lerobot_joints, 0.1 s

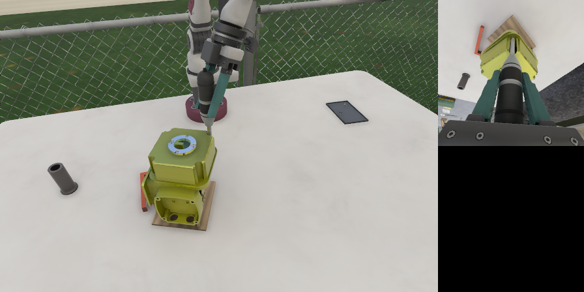R joints -6 12 103 -47 71 65, 398 -58 268, 17 -38 -91, 92 40 1, 36. Camera 866 -125 561, -74 15 -65, 22 97 -4
{"j1.pos": -5.8, "j2.pos": 11.9, "j3.pos": 102.7, "j4.pos": -47.1, "j5.pos": 70.5, "j6.pos": 65.2, "grip.pos": 45}

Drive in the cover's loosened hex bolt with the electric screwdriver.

{"j1.pos": -5.6, "j2.pos": 11.9, "j3.pos": 103.2, "j4.pos": -46.9, "j5.pos": 69.7, "j6.pos": 65.5, "grip.pos": 0}
